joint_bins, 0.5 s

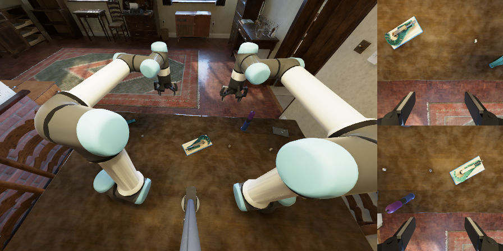R joints 9 -1 90 89 90 9, 520 -212 352, 0 0 -100, 0 100 0, 85. L joints 10 9 84 93 90 10, 584 192 326, 1 0 -100, 0 100 0, 85. Camera -85 5 857, 61 4 -79, 6 -100 0

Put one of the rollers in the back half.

128 123 142 137 128 122 116 128 128 128 128 128 128 255
